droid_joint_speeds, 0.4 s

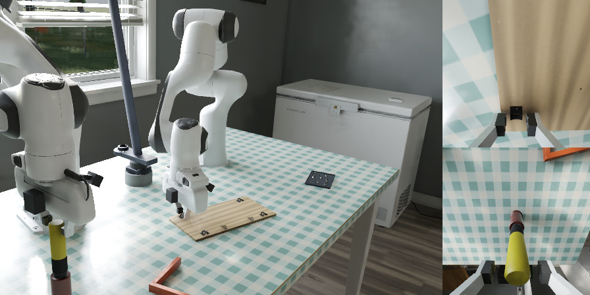R joints -144 35 108 149 -44 53 -93, 400 -597 213, 0 0 -100, 100 0 0, 54. L joints 64 31 -2 130 3 18 -48, 308 -111 25, 1 -3 -100, 96 -29 2, 25. Camera 1085 -1031 635, -55 78 -31, 81 59 5

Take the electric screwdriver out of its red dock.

[0.09, -0.11, -0.14, 0.03, -0.01, -0.15, -0.01, 0.33, 0.00, 0.00, 0.00, 0.00, 0.00, 0.00, 0.00, 0.69]
